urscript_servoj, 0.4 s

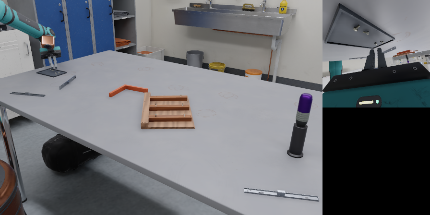R joints -42 23 95 -31 101 143, 628 350 42, -9 -76 -64, 99 -11 0, 9. Base. Camera 251 -1391 526, 49 77 -41, 85 -53 -1
servoj([-0.7255, 0.4031, 1.6603, -0.5468, 1.7670, 2.5001])
rq_move(234)
set_base([0.000, 0.000, 0.0000])

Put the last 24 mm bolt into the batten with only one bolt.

servoj([-0.7235, 0.4032, 1.6659, -0.5459, 1.7604, 2.5008])
rq_move(232)
